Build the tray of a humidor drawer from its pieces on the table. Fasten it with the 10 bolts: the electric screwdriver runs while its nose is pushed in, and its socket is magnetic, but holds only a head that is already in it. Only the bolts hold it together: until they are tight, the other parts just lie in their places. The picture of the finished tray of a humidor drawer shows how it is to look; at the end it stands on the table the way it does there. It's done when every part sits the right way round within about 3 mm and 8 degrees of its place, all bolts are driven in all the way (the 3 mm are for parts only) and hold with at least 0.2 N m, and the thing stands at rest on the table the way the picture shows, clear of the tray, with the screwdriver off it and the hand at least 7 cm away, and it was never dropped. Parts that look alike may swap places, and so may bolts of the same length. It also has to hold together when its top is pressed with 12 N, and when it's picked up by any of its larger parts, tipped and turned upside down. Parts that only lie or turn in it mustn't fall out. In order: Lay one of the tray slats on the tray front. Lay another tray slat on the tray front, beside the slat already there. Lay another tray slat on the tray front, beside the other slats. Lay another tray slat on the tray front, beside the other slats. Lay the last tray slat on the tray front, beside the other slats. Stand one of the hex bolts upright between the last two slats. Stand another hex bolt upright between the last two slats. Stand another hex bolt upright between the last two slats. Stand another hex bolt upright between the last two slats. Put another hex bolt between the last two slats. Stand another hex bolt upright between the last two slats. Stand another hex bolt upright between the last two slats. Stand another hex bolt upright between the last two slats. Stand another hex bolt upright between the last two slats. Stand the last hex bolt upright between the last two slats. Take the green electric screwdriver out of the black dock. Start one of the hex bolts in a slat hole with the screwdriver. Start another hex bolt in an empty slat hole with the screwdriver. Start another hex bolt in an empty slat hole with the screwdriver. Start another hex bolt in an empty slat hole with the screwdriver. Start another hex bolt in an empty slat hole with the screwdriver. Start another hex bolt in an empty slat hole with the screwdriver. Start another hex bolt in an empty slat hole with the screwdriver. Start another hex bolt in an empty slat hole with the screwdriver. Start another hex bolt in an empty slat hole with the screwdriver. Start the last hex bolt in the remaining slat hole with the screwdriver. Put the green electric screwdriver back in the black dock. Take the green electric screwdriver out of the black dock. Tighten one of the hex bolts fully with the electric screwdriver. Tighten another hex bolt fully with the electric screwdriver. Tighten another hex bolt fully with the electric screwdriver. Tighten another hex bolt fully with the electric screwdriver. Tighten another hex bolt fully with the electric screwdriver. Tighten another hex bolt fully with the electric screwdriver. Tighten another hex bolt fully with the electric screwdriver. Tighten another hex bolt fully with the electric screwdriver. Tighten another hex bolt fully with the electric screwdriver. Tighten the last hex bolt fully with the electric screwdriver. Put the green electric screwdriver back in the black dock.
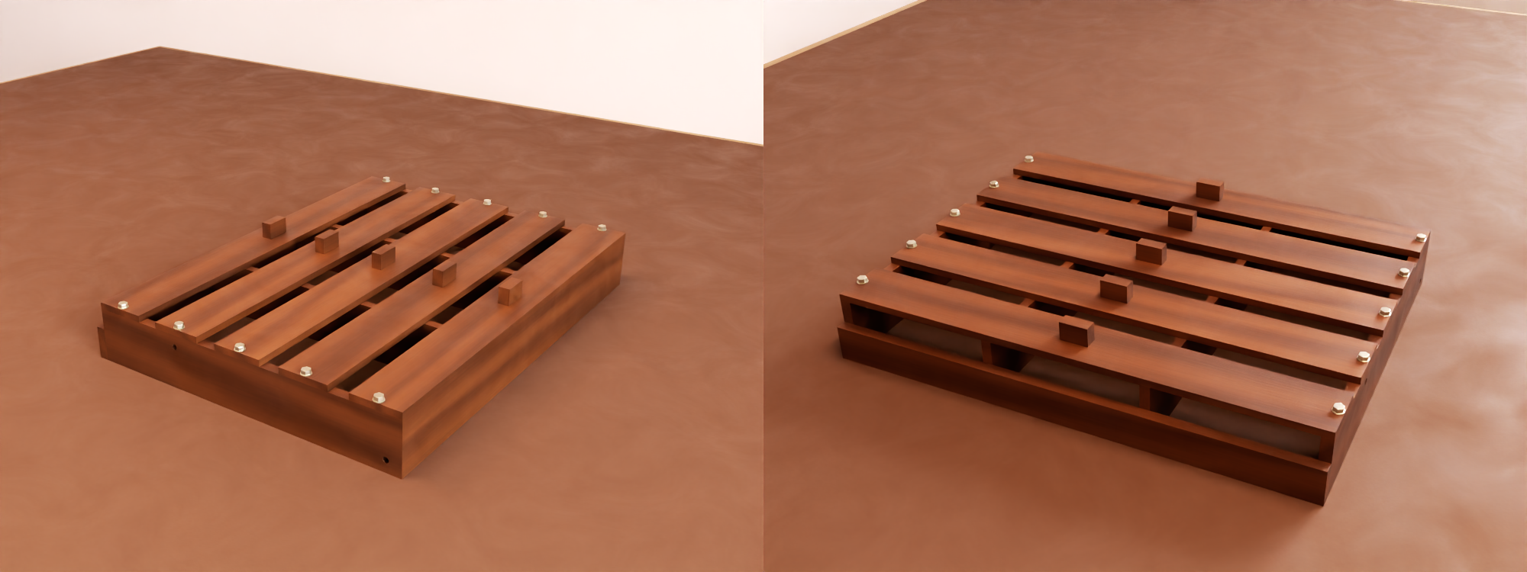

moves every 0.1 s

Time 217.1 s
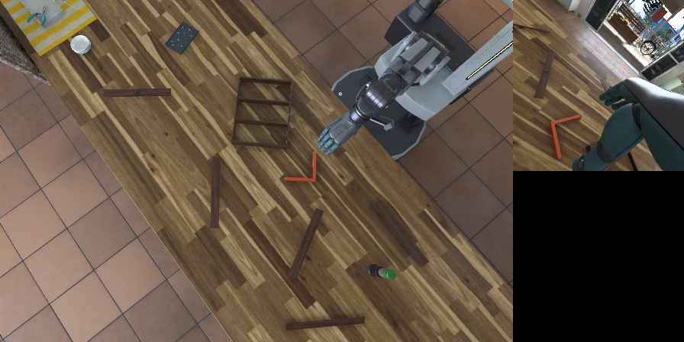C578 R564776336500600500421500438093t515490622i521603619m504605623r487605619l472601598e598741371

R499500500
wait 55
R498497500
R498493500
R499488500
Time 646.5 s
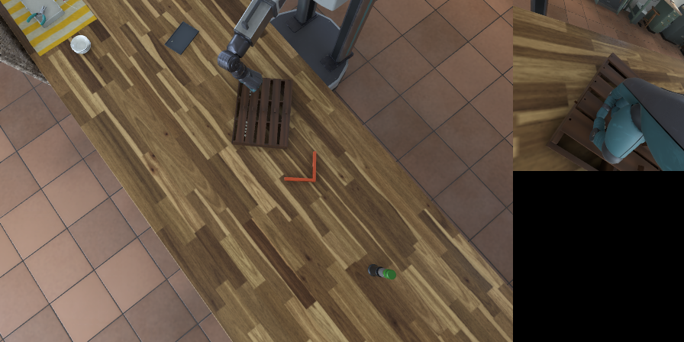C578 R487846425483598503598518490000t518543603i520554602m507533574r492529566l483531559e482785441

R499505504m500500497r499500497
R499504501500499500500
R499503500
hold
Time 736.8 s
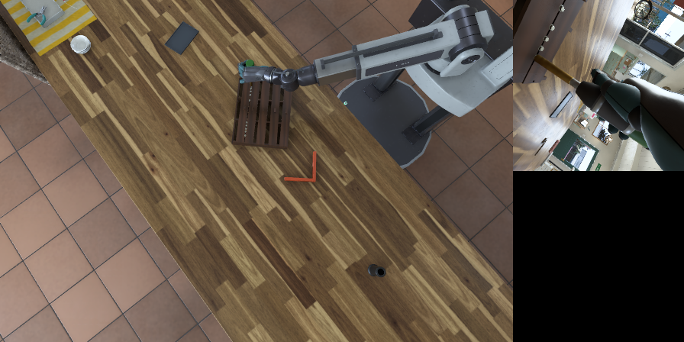C578 R482816435459525587412513455000t565596578i521546589m505536583r489536579l472542575e550790407

hold
hold
hold
hold
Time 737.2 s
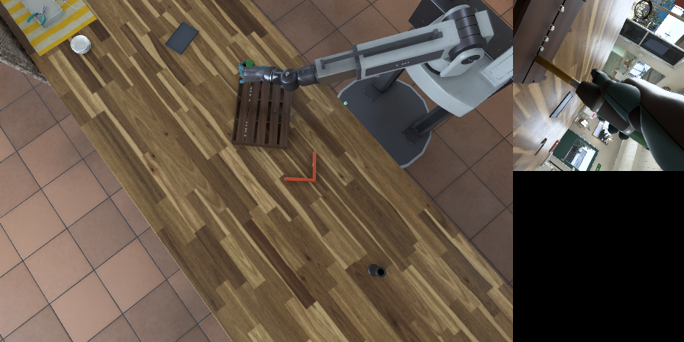C578 R482816435459526587412513455000t565596578i521546589m505536583r489536579l472542575e550790407

hold
hold
hold
hold
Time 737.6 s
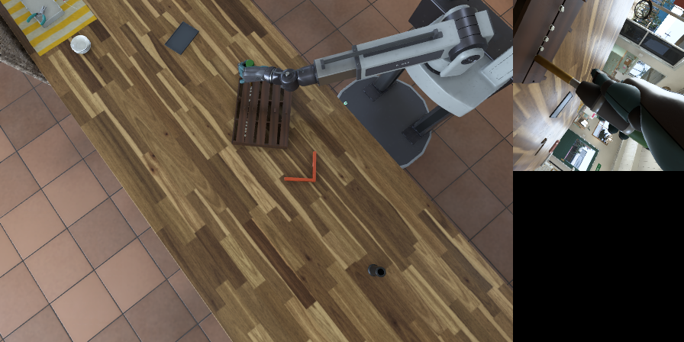C578 R482816435459526587412513455000t565596578i521546589m505536583r489536579l472542575e550790407

hold
hold
hold
hold
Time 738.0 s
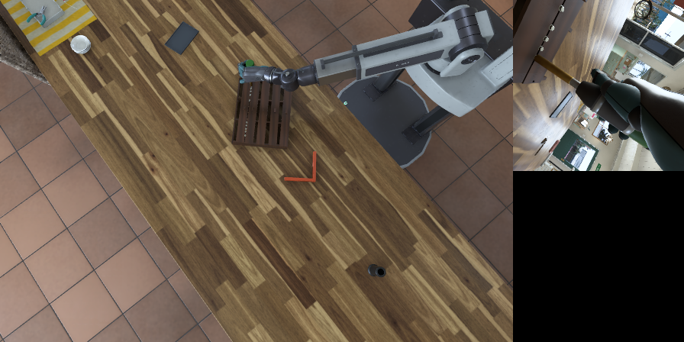C578 R482816435459526587412513455000t565596578i521546589m505536583r489536579l472542575e550790407

hold
hold
hold
hold
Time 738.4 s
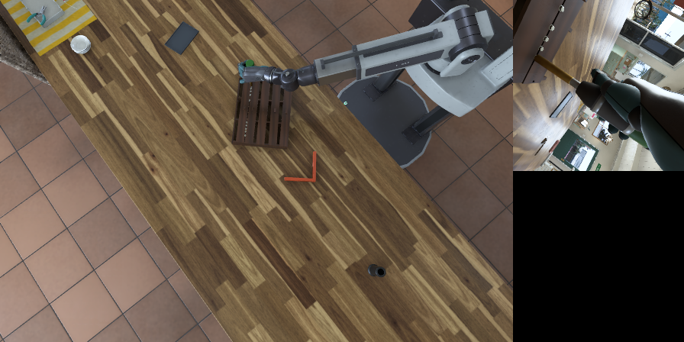C578 R482816435459526587412513455000t565596578i521546589m505536583r489536579l472542575e550790407

R499501500
hold
R500501499
hold
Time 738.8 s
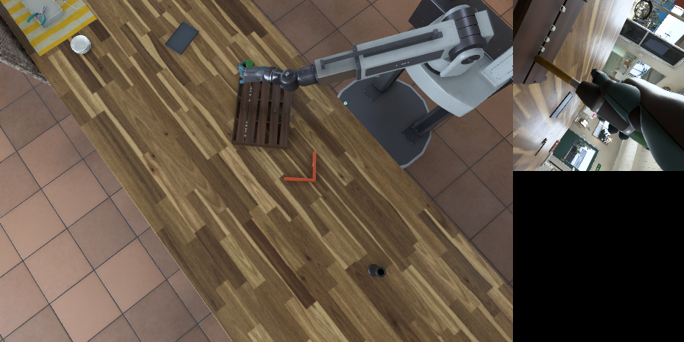C578 R482817435459525587412513455000t565596578i521546589m505536583r489536579l472542575e550790407

hold
hold
hold
hold
hold
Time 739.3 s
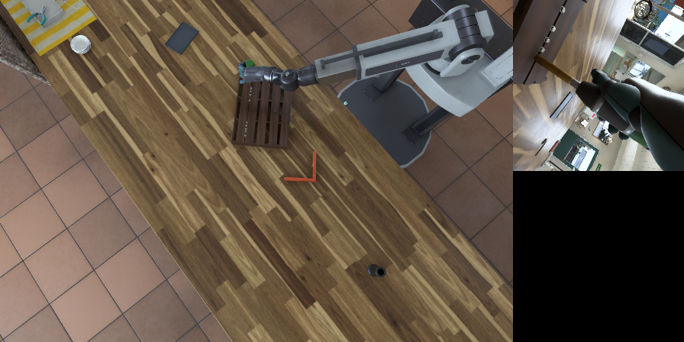C578 R482817435459526587412513455000t565596578i521546589m505536583r489536579l472542575e550790407

hold
hold
hold
hold
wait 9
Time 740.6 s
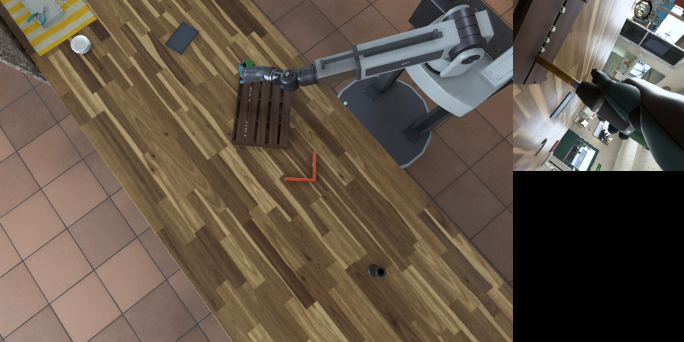C578 R482817435459526587412513455000t565596578i521546589m505536583r489536579l472542575e550790407

hold
hold
hold
hold
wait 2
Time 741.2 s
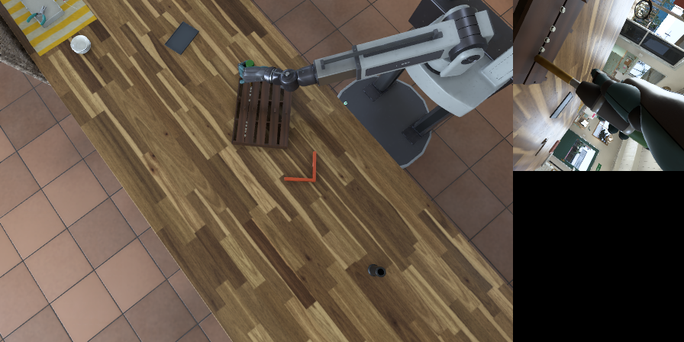C578 R482817435459526587412513455000t565596578i521546589m505536583r489536579l472542575e550790407

hold
hold
hold
hold
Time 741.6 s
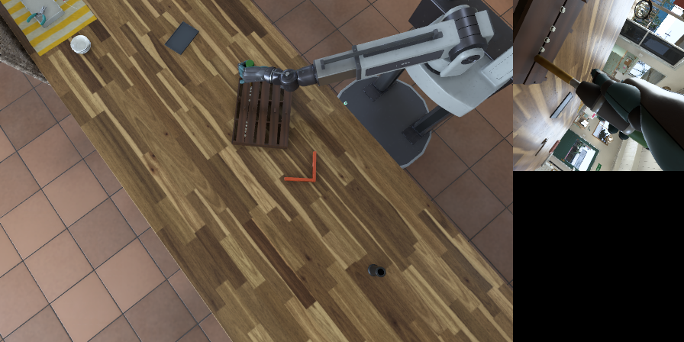C578 R482817435459526587412513455000t565596578i521546589m505536583r489536579l472542575e550790407

hold
R499499500
R499498500
R499496499
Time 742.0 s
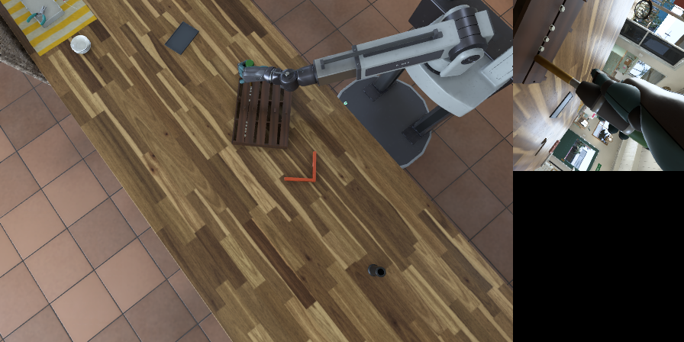C578 R482816435459526587412513455000t565596578i521546589m505536583r489536579l472542575e550790407

R500493499
R500492499
R500492499
R500494500
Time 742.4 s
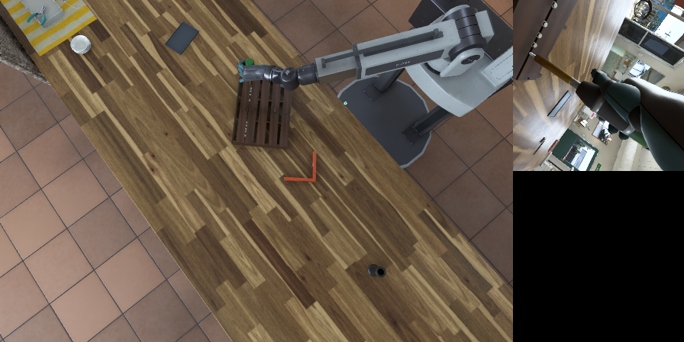C578 R482813434459526587412513455000t565596578i521546589m505536583r489536579l472542575e550787407

R500496500
hold
hold
hold
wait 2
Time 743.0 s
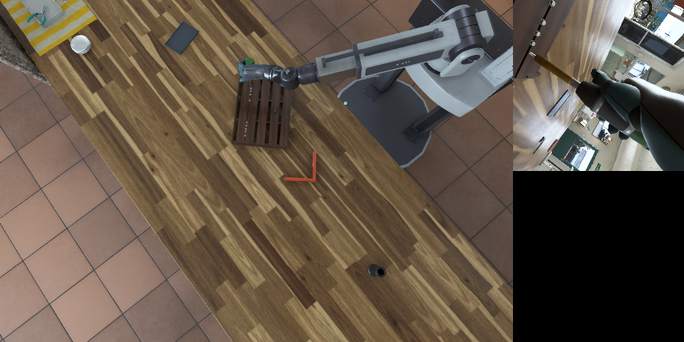C578 R482813435459525587412513455000t565596578i521546589m505536583r489536579l472542575e550787407

hold
hold
hold
hold
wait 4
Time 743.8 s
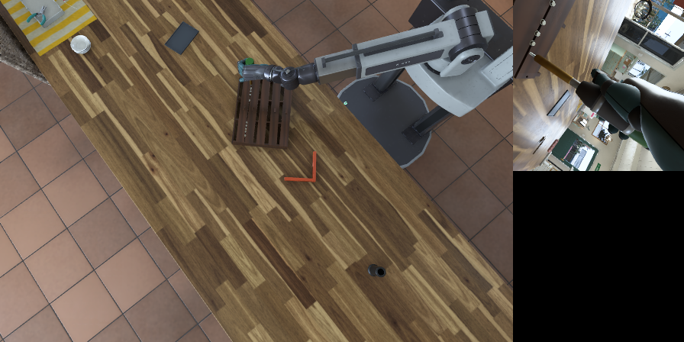C578 R482813435459525588412513455000t565596578i521546589m505536583r489536579l472542575e550787407

hold
hold
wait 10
R501497501
R503494504500499500500
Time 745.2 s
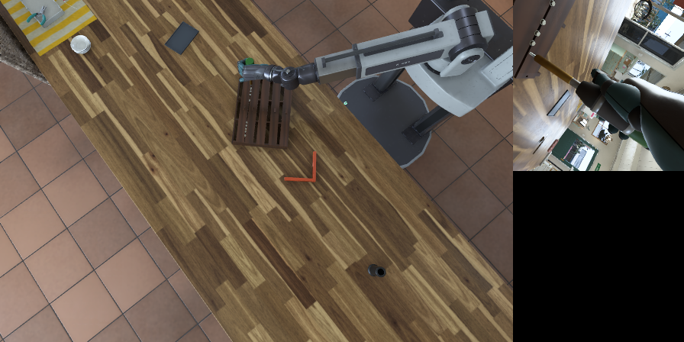C578 R482812435459525588412513455000t565596578i521546589m505536583r489536579l472542575e550786407

R506492509500498500500
R509492515499497500500
R510496517499496500500
R510500517
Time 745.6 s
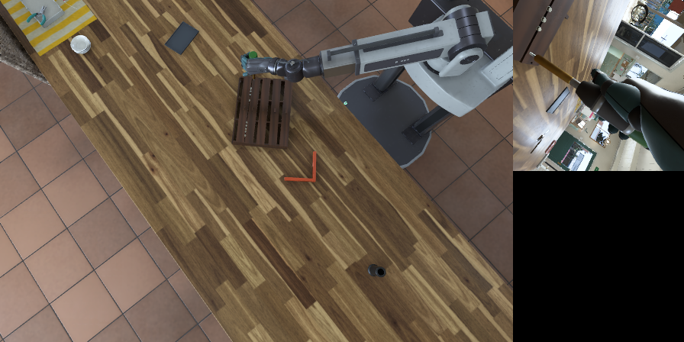C578 R485810440455525586414513451000t565596578i521546589m505536583r489536579l472542575e555784414

R507505511500498500500
R502507504
R500506500
hold
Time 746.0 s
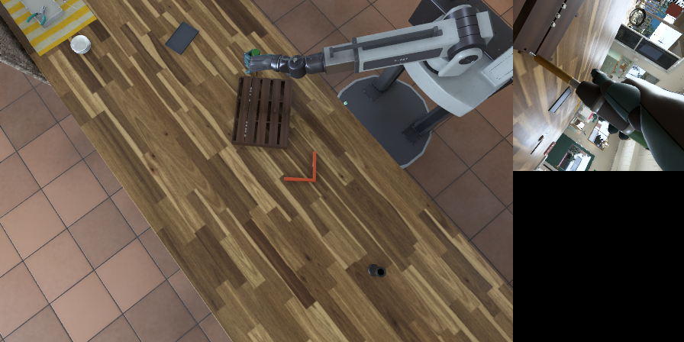C578 R487812443453525585415513449000t565596578i521546589m505536583r489536579l472542575e557786417

hold
hold
hold
hold
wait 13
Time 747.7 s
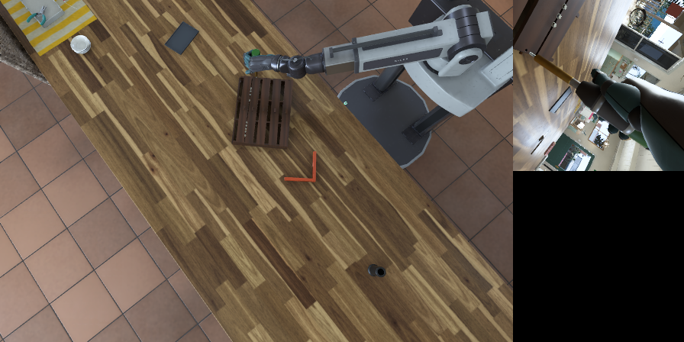C578 R487812443453525585415513449000t565596578i521546589m505536583r489536579l472542575e557786417

hold
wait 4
R499501499
R500502499
R500503499
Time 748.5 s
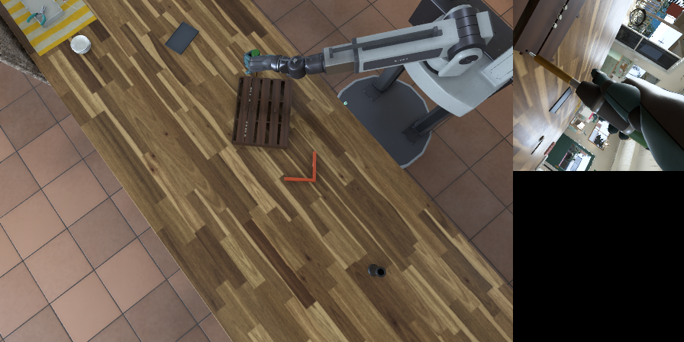C578 R487813443453525585415513449000t565596578i521546589m505536583r489536579l472542575e557787417

R500502499
R500502499
R500502499
hold
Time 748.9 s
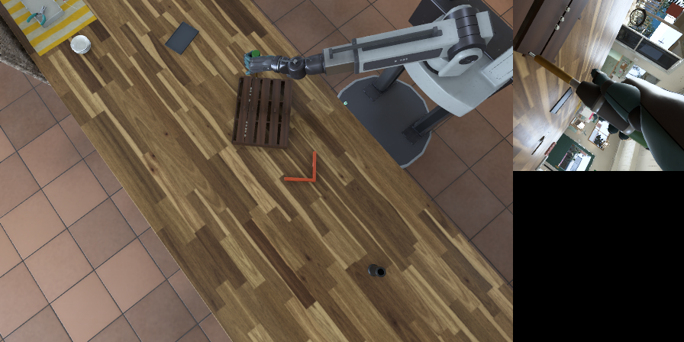C578 R487814443453525585415513449000t565596578i521546589m505536583r489536579l472542575e557787417

hold
hold
hold
hold
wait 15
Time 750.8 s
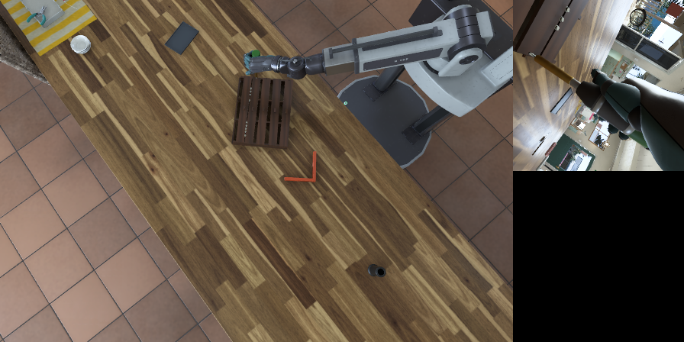C578 R487814443453525585415513449000t565596578i521546589m505536583r489536579l472542575e557787417

hold
R499500500
R500498500
hold
hold
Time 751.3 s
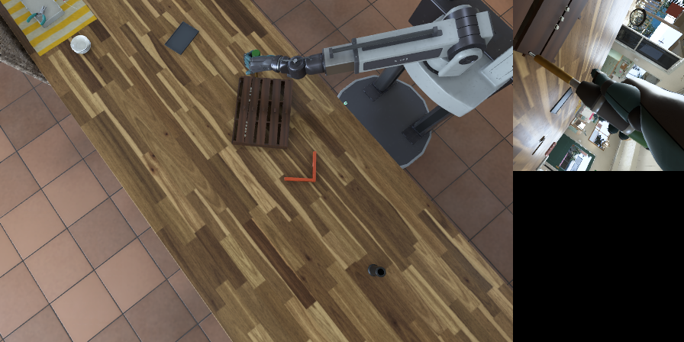C578 R487813443453525585415513449000t565596578i521546589m505536583r489536579l472542575e557787417

R500500499
R500501499
R500502499
hold
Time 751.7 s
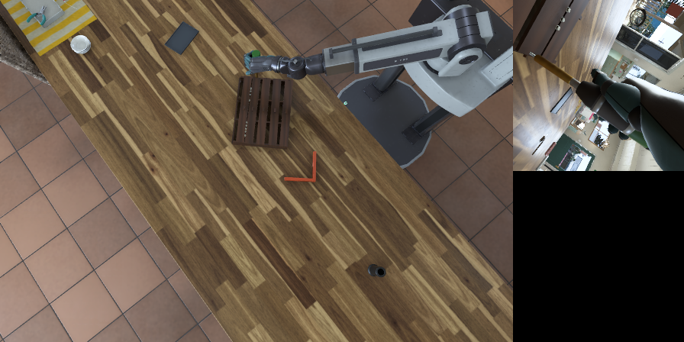C578 R487814443453525585415513449000t565596578i521546589m505536583r489536579l472542575e558788417

hold
hold
hold
hold
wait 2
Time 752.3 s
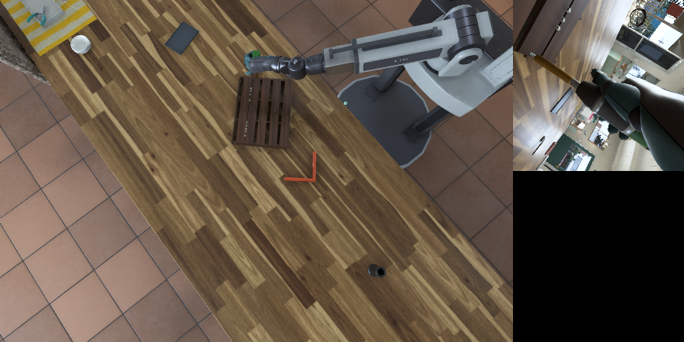C578 R487814443453525585415513449000t565596578i521546589m505536583r489536579l472542575e558788417

hold
hold
hold
hold
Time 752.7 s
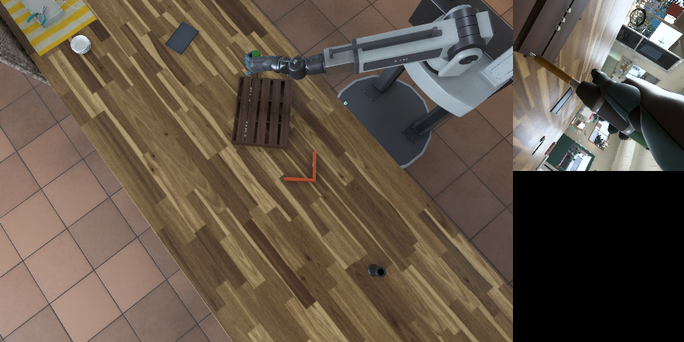C578 R487814443453525585415513449000t565596578i521546589m505536583r489536579l472542575e558788417

hold
hold
hold
hold
hold
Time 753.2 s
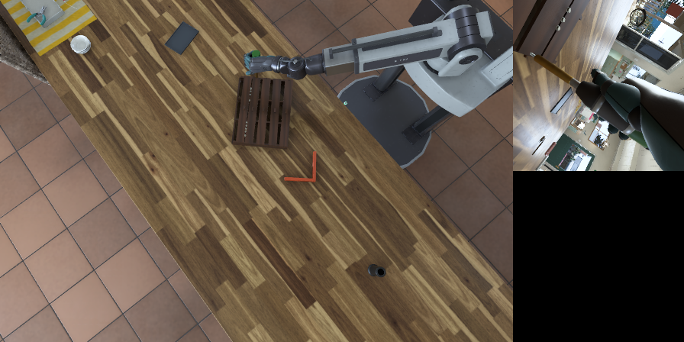C578 R487814443453525585415513449000t565596578i521546589m505536583r489536579l472542575e558788417

hold
hold
hold
hold
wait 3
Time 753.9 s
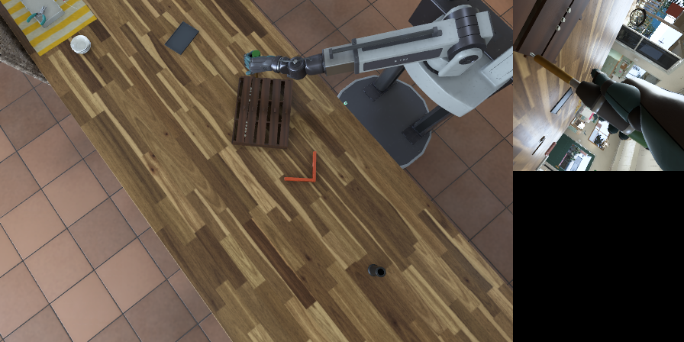C578 R487814443453525585415513449000t565596578i521546589m505536583r489536579l472542575e558788417

R500500499
R500501499
R499501500
R498501500
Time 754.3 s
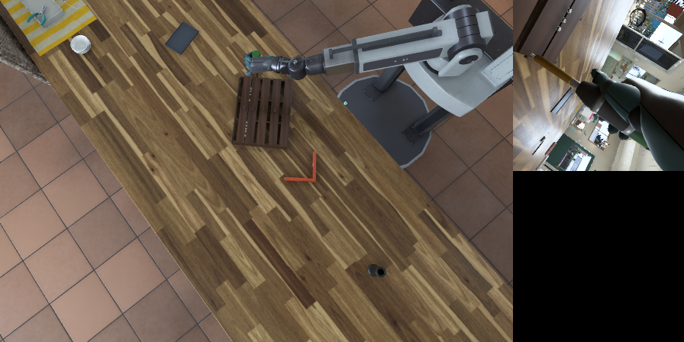C578 R487814443453525585415513449000t565596578i521546589m505536583r489536579l472542575e557788417

R497500500
R496499500
R497499500
hold
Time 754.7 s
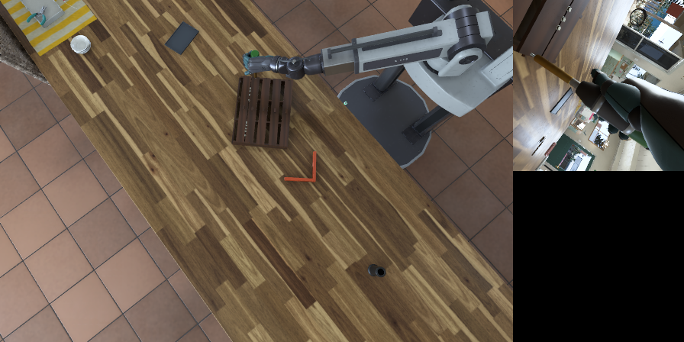C578 R486814444453525585415513449000t565596578i521546589m505536583r489536579l472542575e556788417

hold
hold
hold
hold
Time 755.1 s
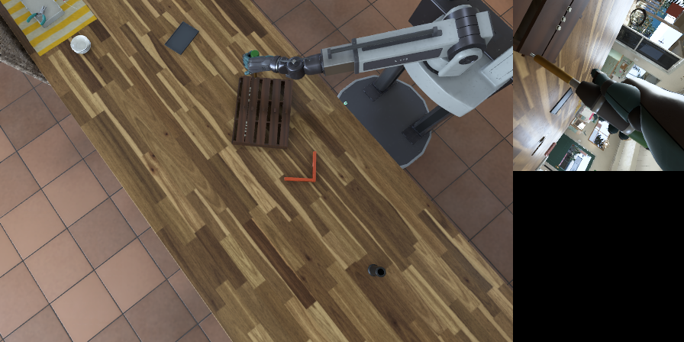C578 R486814444453525585415513449000t565596578i521546589m505536583r489536579l472542575e556788417

hold
hold
hold
hold
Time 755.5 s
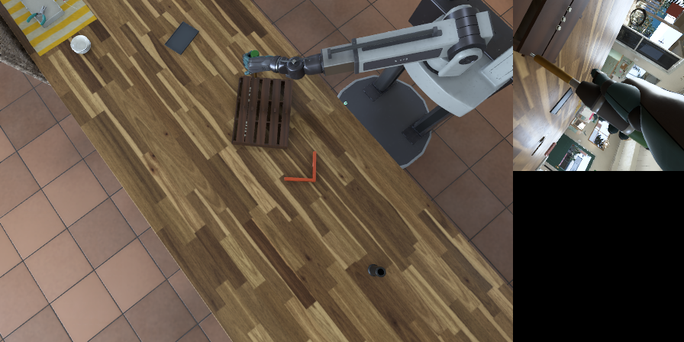C578 R486815444453525585415513449000t565596578i521546589m505536583r489536579l472542575e556788417

hold
hold
hold
hold
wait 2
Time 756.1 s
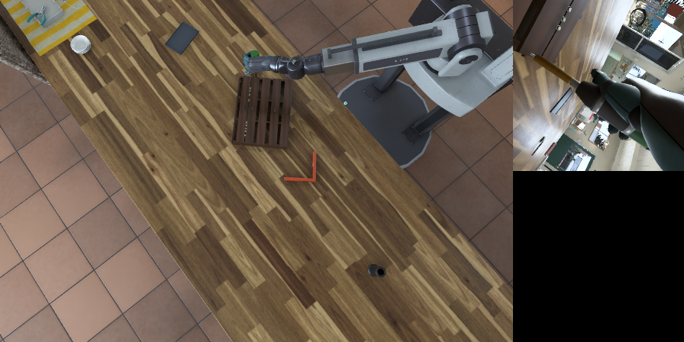C578 R486814444453525585415513449000t565596578i521546589m505536583r489536579l472542575e556788417

hold
hold
hold
hold
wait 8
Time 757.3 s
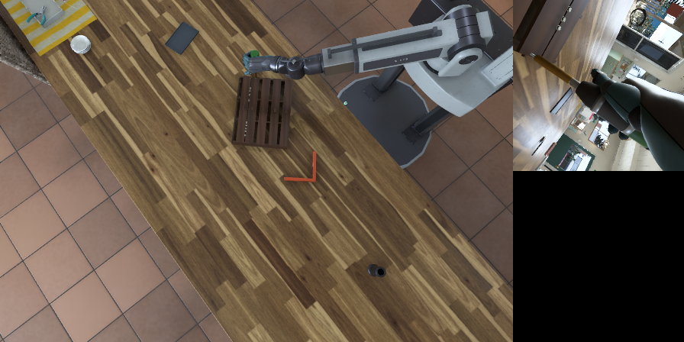C578 R486814444453525585415513449000t565596578i521546589m505536583r489536579l472542575e556788417

hold
hold
hold
R499500500
hold
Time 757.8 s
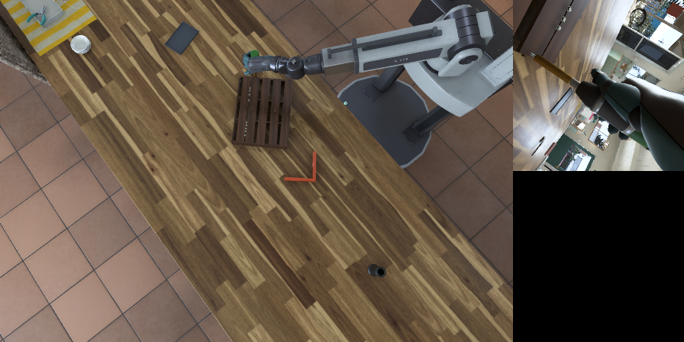C578 R486815444453525585415513449000t565596578i521546589m505536583r489536579l472542575e556788417

R499500500
R499501500
R499502500
R499502500
